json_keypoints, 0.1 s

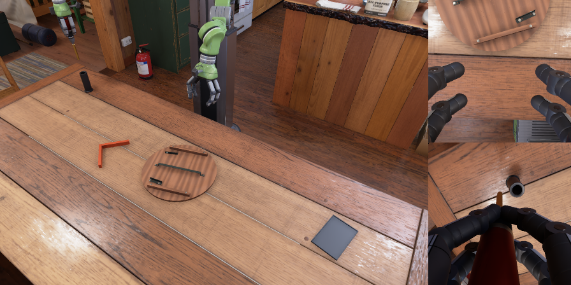R 504 -451 1076, 0 0 -100, 37 93 0, 0, tips 20 -5 145, 18 7 145, -18 7 145, -18 -10 146. L 528 378 1001, 29 -1 -96, 0 -100 1, 70, tips 19 43 145, 18 -43 145, -18 -43 145, -18 43 146. Base. Camera 1363 994 1710, -61 -41 -68, -55 83 0
{"right": {"points": [503.8, -451.2, 1196.2, 499.8, -460.6, 1076.2, 507.3, -442.1, 1076.2], "thumb": [20.3, -4.8, 145.4], "index": [18.4, 6.7, 145.4], "middle": [-18.4, 6.7, 144.8], "ring": [-18.4, -9.5, 145.5]}, "left": {"points": [493.3, 379.2, 1116.2, 528.2, 333.6, 1001.7, 528.3, 423.3, 1001.1], "thumb": [18.8, 42.9, 145.3], "index": [18.4, -42.9, 145.5], "middle": [-18.4, -42.9, 145.2], "ring": [-18.4, 43.0, 145.5]}, "base": [0.0, 0.0, 0.000]}

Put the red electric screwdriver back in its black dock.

{"right": {"points": [508.6, -442.3, 1191.2, 504.9, -452.1, 1071.3, 512.4, -433.6, 1071.2], "thumb": [18.0, 3.4, 141.3], "index": [18.4, -6.7, 138.9], "middle": [-18.4, -5.1, 138.6], "ring": [-18.4, 3.5, 139.3]}, "left": {"points": [493.1, 379.6, 1116.1, 528.1, 333.8, 1001.7, 528.1, 423.7, 1001.0], "thumb": [18.8, 43.3, 145.8], "index": [18.4, -43.2, 145.5], "middle": [-18.4, -42.6, 145.4], "ring": [-18.4, 43.3, 145.5]}, "base": [0.0, -0.1, 0.000]}
